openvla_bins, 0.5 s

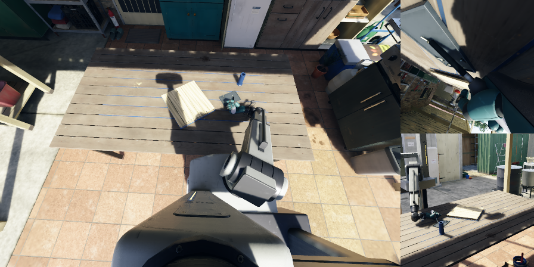R 195 -231 949, -74 -56 -37, -61 31 73, 0, tips 35 65 102, 18 32 74, 5 29 74, -9 26 68, -20 27 69. Base. Camera 884, 0 -36 -93

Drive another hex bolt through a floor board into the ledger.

128 119 129 129 124 137 0 128 128 128 128 128 128 128 128 128 128 128 127 128 128 128 128 128 128
